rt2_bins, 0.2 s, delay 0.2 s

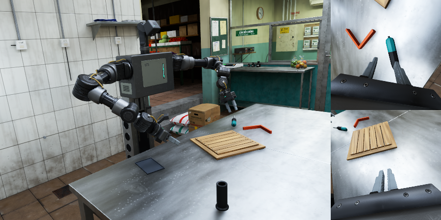R 546 -256 114, 32 70 -64, 91 -42 0, 10. L 444 440 108, 42 0 -91, -91 0 -42, 46. Base. Camera 1369 -1083 588, -71 66 -25, 69 72 -7

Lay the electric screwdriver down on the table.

1 128 128 128 128 128 128 232 128 128 128 128 128 128 149 128 128 128
